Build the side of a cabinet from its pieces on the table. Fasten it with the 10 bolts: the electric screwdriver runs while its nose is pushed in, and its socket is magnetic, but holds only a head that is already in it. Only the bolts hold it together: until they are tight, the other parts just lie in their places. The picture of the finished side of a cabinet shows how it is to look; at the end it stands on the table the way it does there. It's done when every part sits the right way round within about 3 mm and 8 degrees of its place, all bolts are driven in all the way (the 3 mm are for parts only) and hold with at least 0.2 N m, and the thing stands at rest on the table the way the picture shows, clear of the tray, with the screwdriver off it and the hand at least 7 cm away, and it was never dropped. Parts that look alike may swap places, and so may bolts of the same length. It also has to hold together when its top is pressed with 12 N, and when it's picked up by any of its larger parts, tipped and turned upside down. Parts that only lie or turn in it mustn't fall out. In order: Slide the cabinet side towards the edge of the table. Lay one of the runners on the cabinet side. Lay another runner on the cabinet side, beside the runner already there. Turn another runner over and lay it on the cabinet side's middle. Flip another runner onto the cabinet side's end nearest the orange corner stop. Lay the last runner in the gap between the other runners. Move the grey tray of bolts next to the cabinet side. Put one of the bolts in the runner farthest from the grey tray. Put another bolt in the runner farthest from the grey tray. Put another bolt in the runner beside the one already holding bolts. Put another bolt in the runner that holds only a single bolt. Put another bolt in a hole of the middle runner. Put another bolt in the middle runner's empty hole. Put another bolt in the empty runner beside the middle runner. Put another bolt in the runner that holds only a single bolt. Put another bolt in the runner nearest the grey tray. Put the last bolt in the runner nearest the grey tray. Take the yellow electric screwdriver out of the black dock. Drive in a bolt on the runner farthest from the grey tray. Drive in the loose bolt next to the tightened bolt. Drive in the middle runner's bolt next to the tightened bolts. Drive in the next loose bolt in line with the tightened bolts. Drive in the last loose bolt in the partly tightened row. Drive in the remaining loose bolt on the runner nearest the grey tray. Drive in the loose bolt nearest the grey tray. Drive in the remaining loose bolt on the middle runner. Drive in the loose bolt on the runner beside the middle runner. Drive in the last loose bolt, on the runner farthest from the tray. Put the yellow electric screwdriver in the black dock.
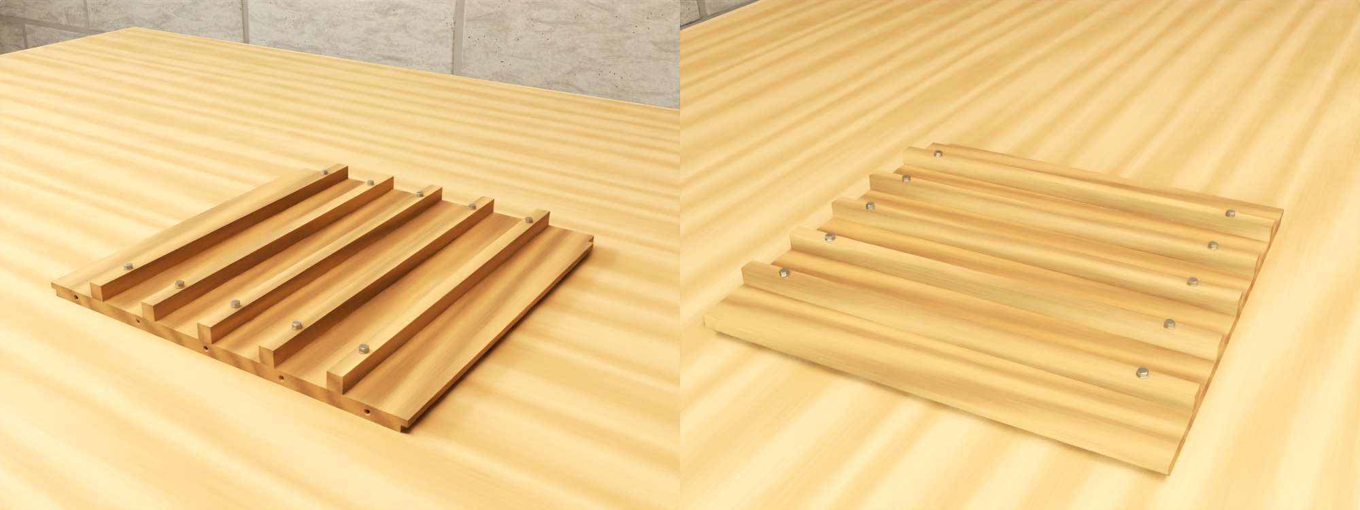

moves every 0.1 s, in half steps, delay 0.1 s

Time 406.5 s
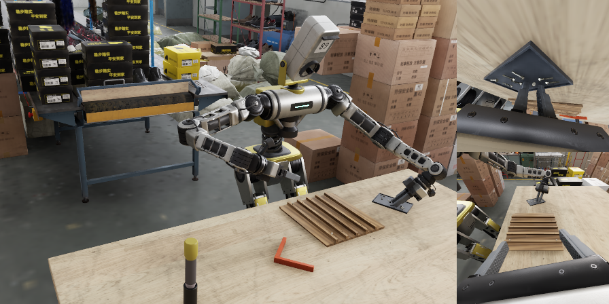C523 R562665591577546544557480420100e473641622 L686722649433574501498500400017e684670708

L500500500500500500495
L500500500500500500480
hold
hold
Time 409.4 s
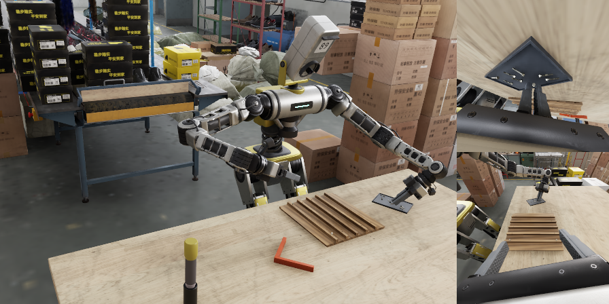C523 R562665591577546544557480420100e473641622 L686719649433574501498499400006e685669709

L460464464472532491500
L447470451463542488500
L440474441456548486500
L438480438452552485500
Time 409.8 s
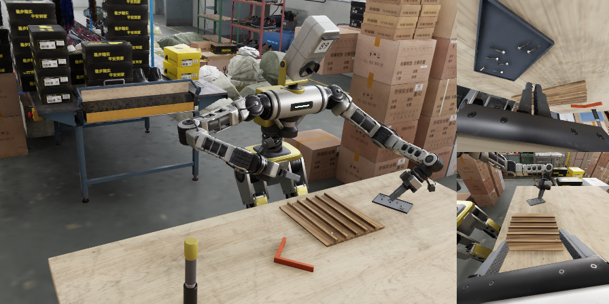C523 R562665591577546544557480420100e473641622 L678712641439579500475481405006e685670708

L438484438451554483500
L438486438451554483500e488500473
L433488439451554483500
L429488441451552483500
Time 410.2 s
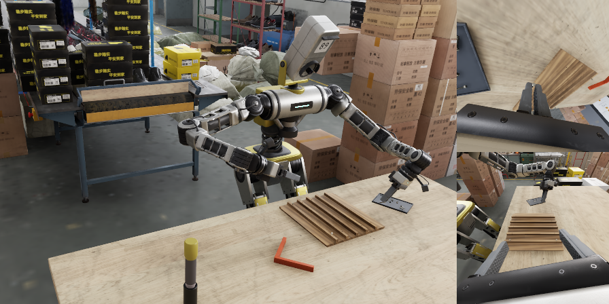C523 R562665591577546544557480420100e473641622 L664708628447585493437456436006e682670702

L429488438451552483500
L432492438452554482500
L433498439452554482500
L435502441452552485500
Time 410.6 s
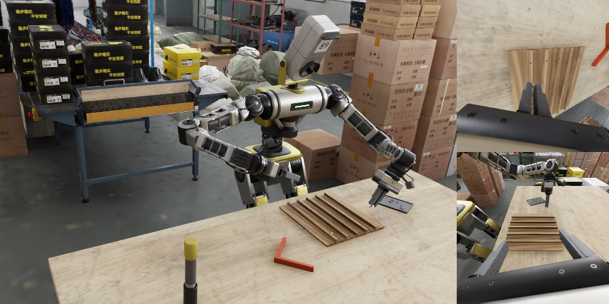C523 R562665591577546544557480420100e473641622 L648706614454587481414451485006e677672695

L435502441452552485500
L433506445451554483500
L433510448451554483500
L436514451452552485500
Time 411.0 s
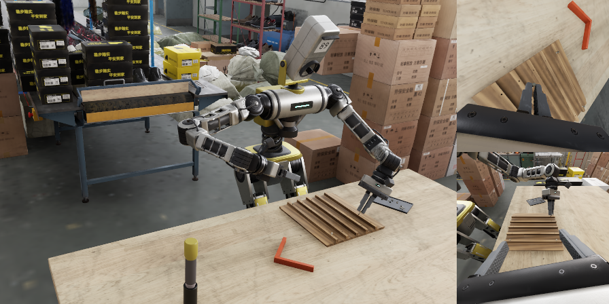C523 R562665591577546544557480420100e473641622 L634706601454583469414466537006e670674688

L440518452455548485500
L449522458462540486500
L462526470475528491500
L479524484485516495500
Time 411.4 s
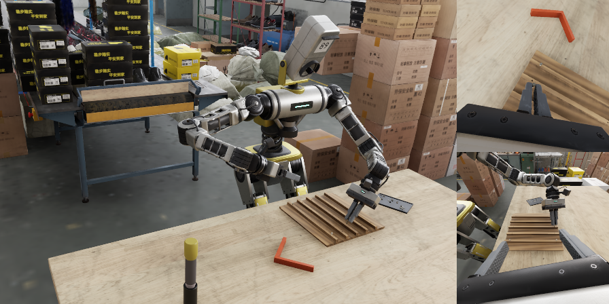C523 R562665591577546544557480420100e473641622 L620710591450576460432493573006e663676683

L492518494
L499510499
hold
hold
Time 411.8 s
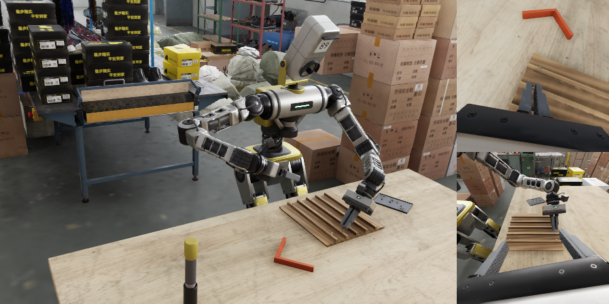C523 R562665591577546544557480420100e473641622 L618714588448575458437500578006e660677682

hold
L500500500
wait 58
L500502503
L500504503
L501506501
L500510500
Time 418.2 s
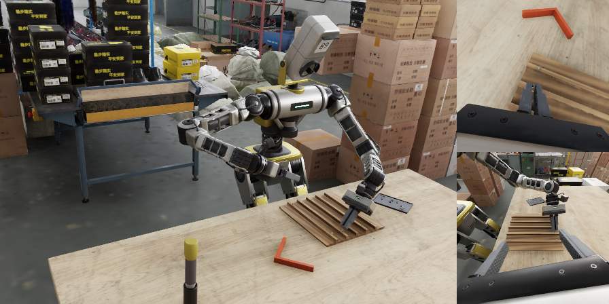C523 R562665591577546544557480420100e473641622 L618715589448575458437500578006e660677682

L500510500
L500508500
hold
L499502501
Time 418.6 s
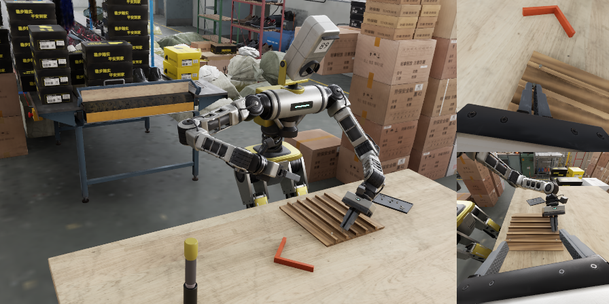C523 R562665591577546544557480420100e473641622 L618716589448575458437500578006e660678682

hold
hold
hold
hold
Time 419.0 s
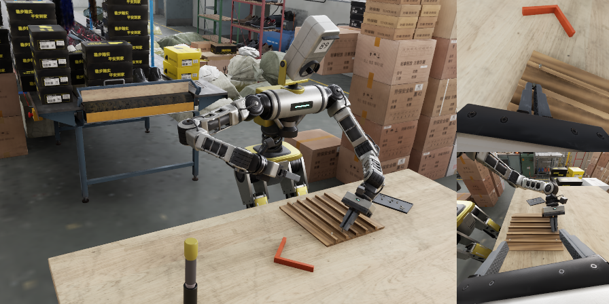C523 R562665591577546544557480420100e473641622 L617717589448575458437500578006e660678682

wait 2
L500502500
L501504501
L501504501
hold
L500502500
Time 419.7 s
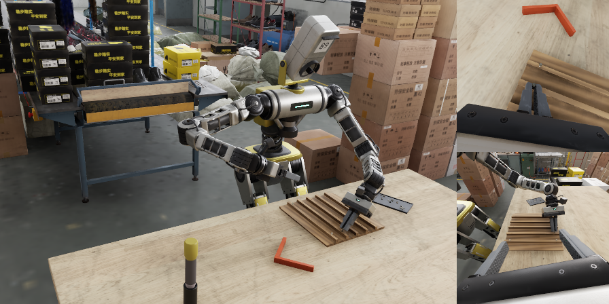C523 R562665591577546544557480420100e473641622 L618717589448575458437500578006e660678683

hold
hold
hold
hold
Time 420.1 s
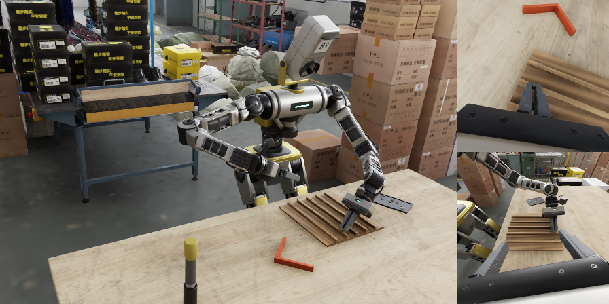C523 R562665591577546544557480420100e473641622 L618717589448575458437500578006e660678683

hold
hold
hold
hold
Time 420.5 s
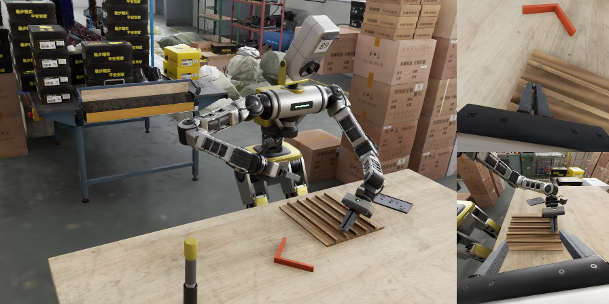C523 R562665591577546544557480420100e473641622 L618717589448575458437500578006e660678683

hold
hold
hold
hold
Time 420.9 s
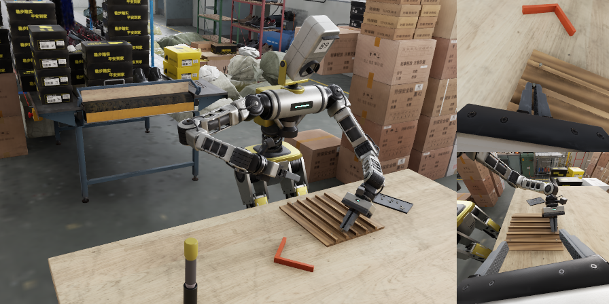C523 R562665591577546544557480420100e473641622 L618717589448575458437500578006e660678683

hold
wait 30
L500500500500500500514
hold
hold
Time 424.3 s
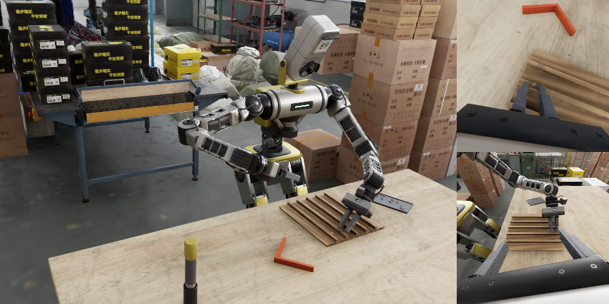C523 R562665591577546544557480420100e473641622 L618717589448575458437500578020e660678683

hold
L500498500
L503490500
L506480503501500499500
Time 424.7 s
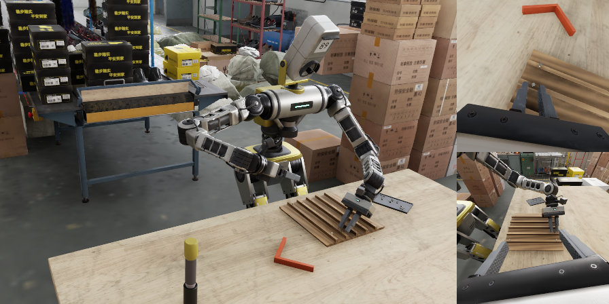C523 R562665591577546544557480420100e473641622 L618717589448575458437500578020e660678683

L510470510504498496500
L521464522510496493500
L535466539519492488500
L546472556527490482500
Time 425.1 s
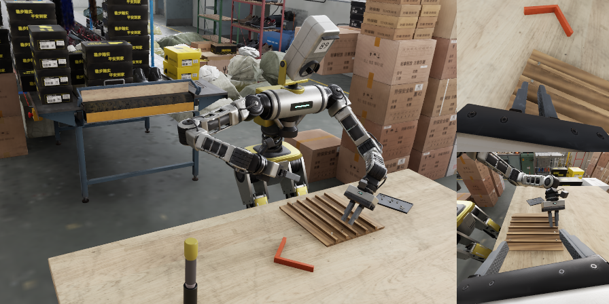C523 R561665591577546544557480420100e473641622 L621710593452579461435498576020e663676683

L558480569534488478500
L568486579539486474500
L572488586542484471500
L572488589543484473500
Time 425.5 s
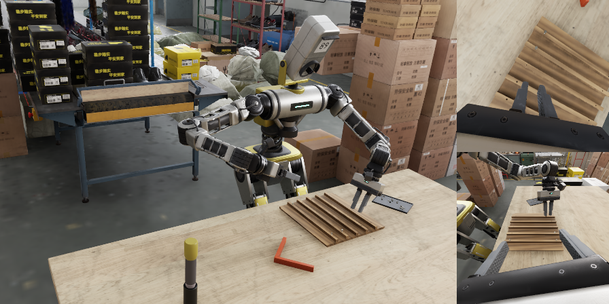C523 R562665591577546544557480420100e473641622 L634706608471594480427492568020e672670686

L572494589543484473500
L572500586543484473500e531468512
L572506586543484473500e538452511
L572510586543484473500e538442511
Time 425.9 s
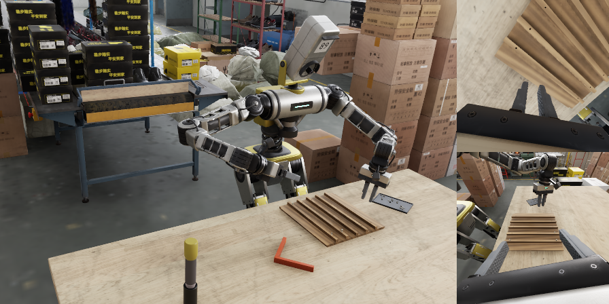C523 R562666591577546544557480420100e473641622 L650705627492599508417489555020e679664689

L569514586543484473500e531444509
L566518583543484473500e524450505
L566522583542484474500e518454502
L563524581539484474500e513462502
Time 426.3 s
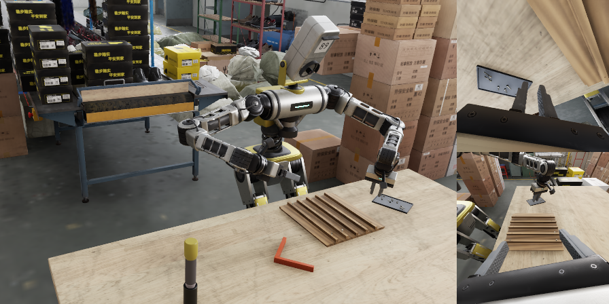C523 R562666591577546544557480420100e473641622 L665709646509592539409492541020e686652691

L558528572536486477500e504472496
L548532559532488481500e499484490
L533532537520492486500e496492487
L519530520511496492500e493496487
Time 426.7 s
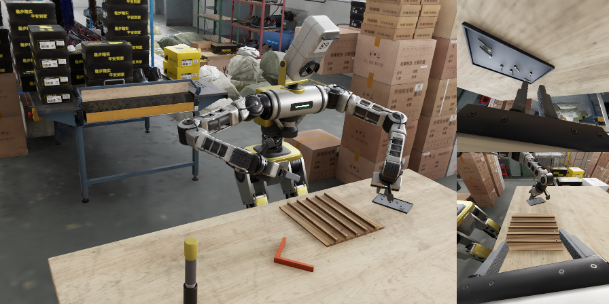C523 R562666591577546544557480420100e473641622 L677716661518576563404499529020e687646690

L508520509
L501514501e496496493
hold
hold
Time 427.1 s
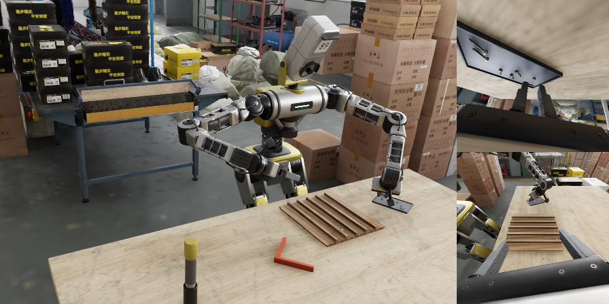C523 R562665591577546544557480420100e473641622 L678719663519574565404499529020e686645688

hold
hold
hold
hold
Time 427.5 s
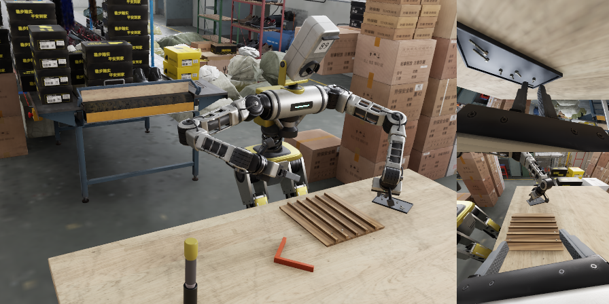C523 R562665591577546544557480420100e473641622 L678719662519574564404499529020e686645688

hold
hold
hold
hold
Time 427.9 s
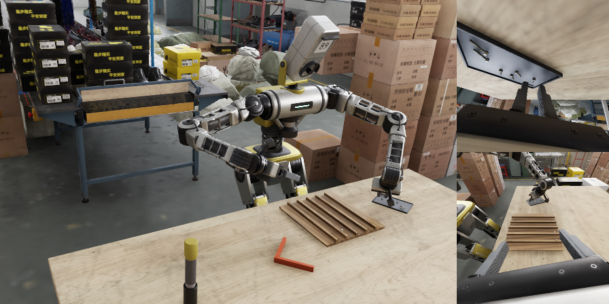C523 R562665591577546544557480420100e473641622 L678719662519574564404500529020e686645688

hold
hold
hold
hold
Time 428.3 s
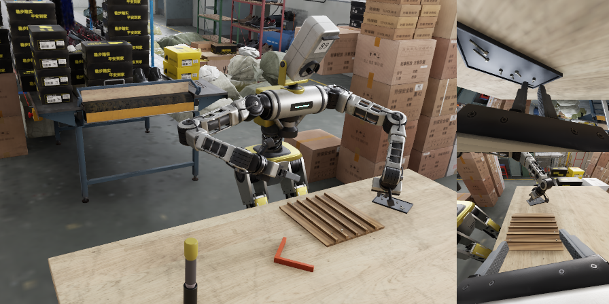C523 R562665591577546544557480420100e473641622 L678719662519574564404500529020e686645688

hold
hold
hold
hold
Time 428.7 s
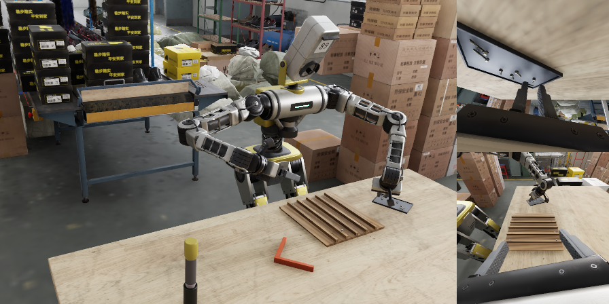C523 R562665591577546544557480420100e473641622 L678719662519574564404500529020e686645688

hold
L500500500500500500497
L500502500
L500504500
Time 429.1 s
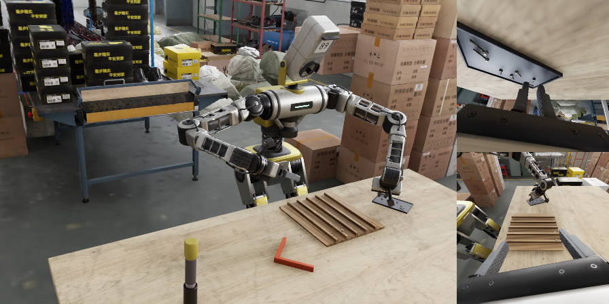C523 R562665591577546544557480420100e473641622 L678719662519574564404500529017e686645688

L500508500
L500512500500498500500
L500512500
L500508500500500500503
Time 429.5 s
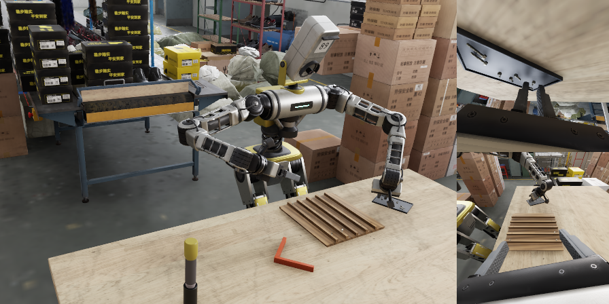C523 R562665591577546544557480420100e473641622 L678721662518574565404499528017e686646688

hold
L500500500500500500495
L500500500500500500480
hold
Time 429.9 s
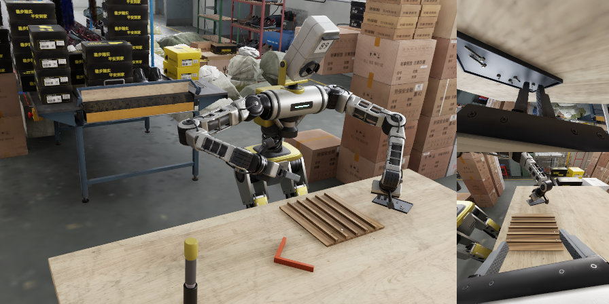C523 R562665591577546544557480420100e473641622 L678722662518574565404499528006e685646688

hold
hold
hold
hold
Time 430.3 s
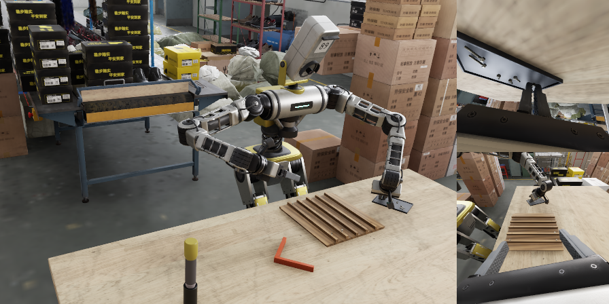C523 R562665591577546544557480420100e473641622 L678722662518574565404499528006e685646688

hold
hold
hold
hold
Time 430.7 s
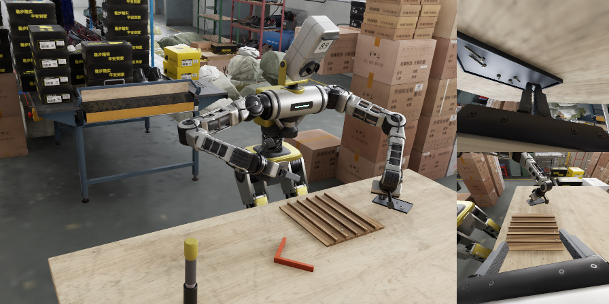C523 R562665591577546544557480420100e473641622 L678722662518574565404499528006e685646688

hold
hold
hold
hold
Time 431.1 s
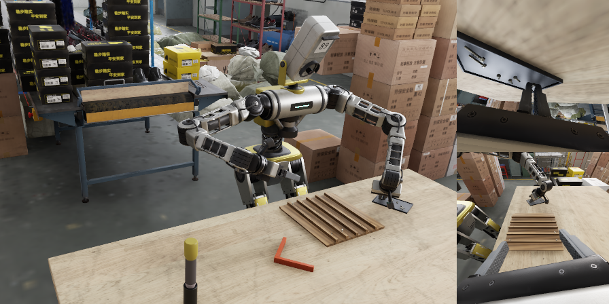C523 R562665591577546544557480420100e473641622 L678722662518574565404499528006e685646688

hold
hold
hold
hold
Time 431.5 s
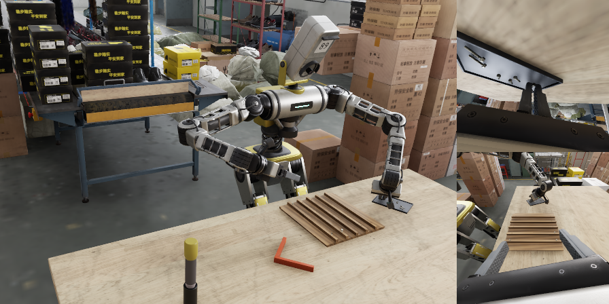C523 R562665591577546544557480420100e473641622 L678722662518574565404499528006e685646688

hold
hold
hold
hold
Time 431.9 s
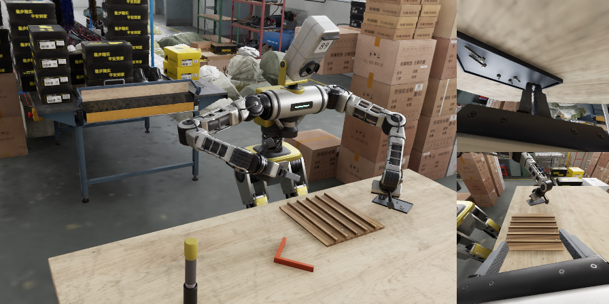C523 R562665591577546544557480420100e473641622 L678722662518574565404499528006e685646688

hold
hold
hold
hold
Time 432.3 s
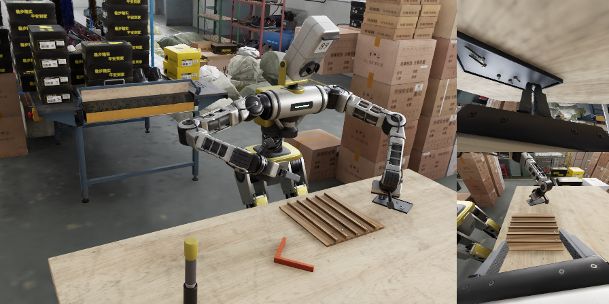C523 R562665591577546544557480420100e473641622 L678722662518574565404499528006e685646688

L500498500
L500490500
L499480499
L490468496494502503500
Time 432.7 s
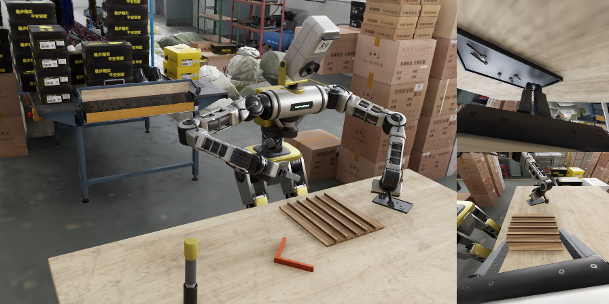C523 R562665591577546544557480420100e473641622 L678720662519574565404500528006e686646688

L477460494490504507500e513462507
L455456488484506512500
L434460483476508518500e515464516
Re499496501 L417470480467512523500
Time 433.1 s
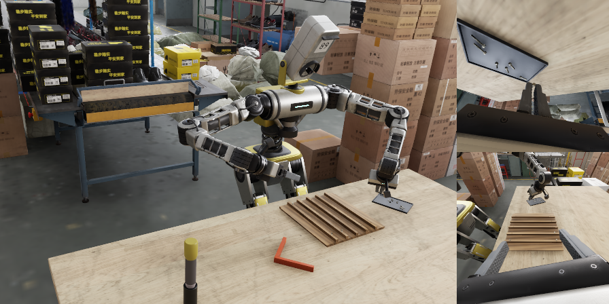C523 R561666591577546544557480420100e473641622 L671712660516581556405496532006e688639690

L406476480464514526500
L402480475463514528500
L402486475463514528500e507518519
L400486474460514527500
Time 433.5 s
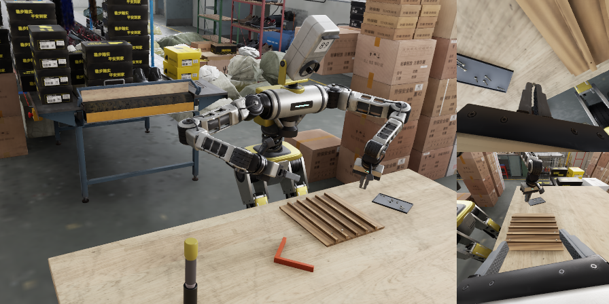C523 R561666591577546544557480420100e473640622 L651707655503595530411489544006e691635694

L399488475460516527500
L396494475461516529500
L392500477460516530500
L394504477458516529500e494530497
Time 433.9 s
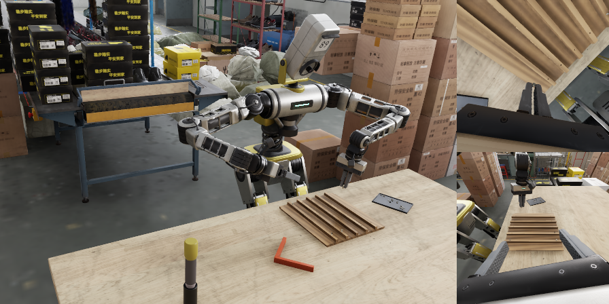C523 R561666591577546544557480420100e473640622 L628705650485599502419487558006e691640695

L396506475458514529500
L397510474458516529500
L397510474460516527500
L406516477464514526500
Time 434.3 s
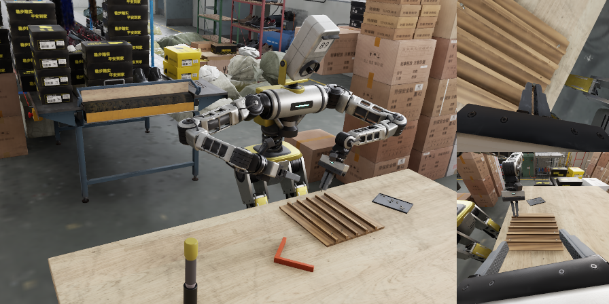C523 R562665591577546544557480420100e473640622 L605706645463590475430491570006e688648694

L420522477467512523500
L444526485476508518500
L466528491484506510500
L485524495
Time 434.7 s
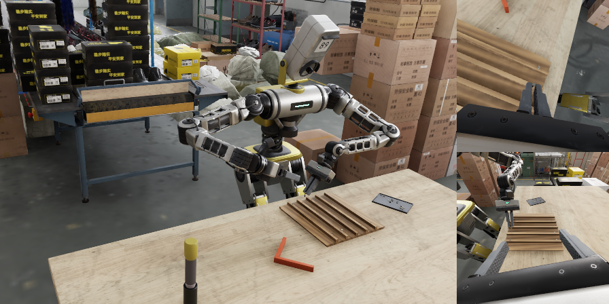C523 R562665591577546544557480420100e473640622 L590710641448576461436496577006e683661694

L497516497
L501510499
hold
hold
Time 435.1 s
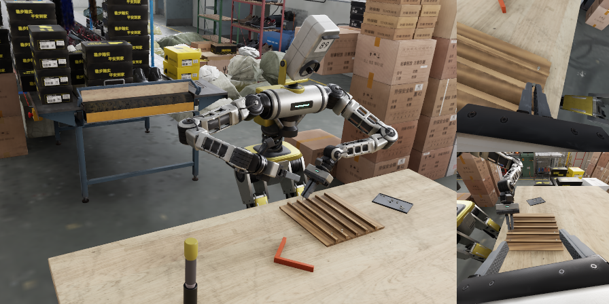C523 R562665591577546544557480420100e473640622 L589713640447575460437497578006e682664695

hold
hold
hold
hold
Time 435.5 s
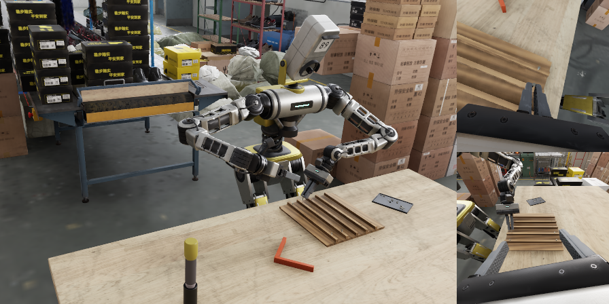C523 R562665591577546544557480420100e473640622 L589713640447575460437497578006e682664695

hold
hold
hold
hold
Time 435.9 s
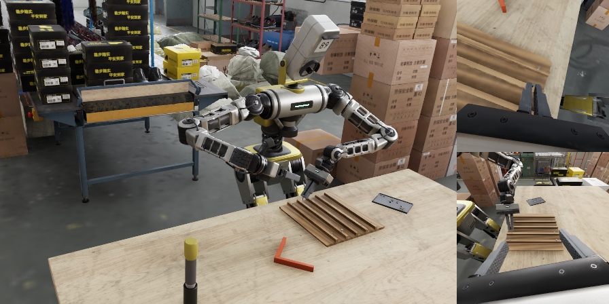C523 R562665591577546544557480420100e473640622 L589713640447575460437497578006e682664695

hold
hold
hold
hold
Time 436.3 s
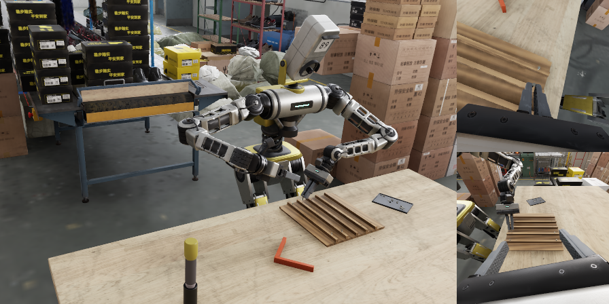C523 R562665591577546544557480420100e473640622 L589713640447575460437497578006e682664695

hold
hold
hold
hold
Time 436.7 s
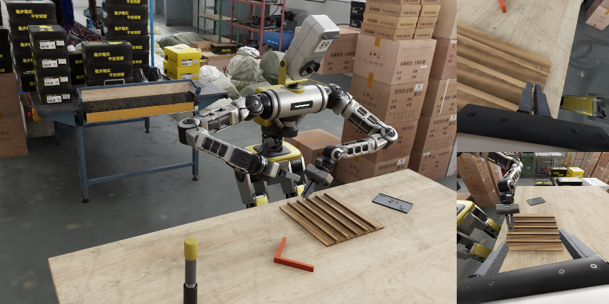C523 R562665591577546544557480420100e473640622 L589713640447575460437497578006e682664695

hold
hold
hold
hold
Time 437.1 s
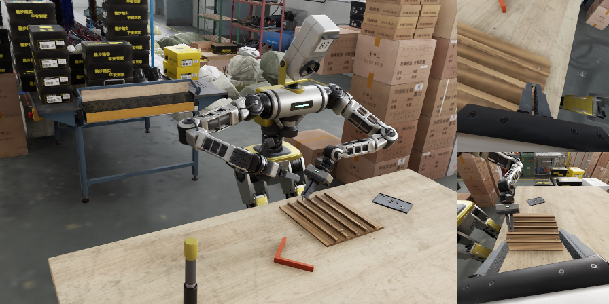C523 R562665591577546544557480420100e473640622 L589713640447575460437497578006e682664695

hold
hold
hold
hold
